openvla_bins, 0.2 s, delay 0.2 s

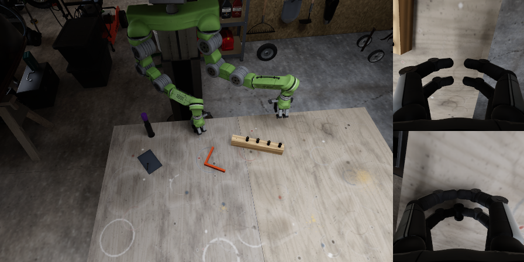R 14 -2 1568, 6 58 81, 52 67 -52, 0, tips 18 -8 130, 18 5 131, -18 12 131, -18 -12 131. L 504 -103 1451, 7 58 81, -5 -81 58, 16, tips 18 16 131, 18 -16 131, -18 -16 131, -18 16 131. Base. Camera 1286, -7 -58 -81

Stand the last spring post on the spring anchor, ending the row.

126 113 106 128 128 128 0 128 128 128 128 128 128 128 128 128 128 128 128 128 128 128 128 128 128 32 128 128 128 128 128 128 128 128 128 128 128 128 128 128 128
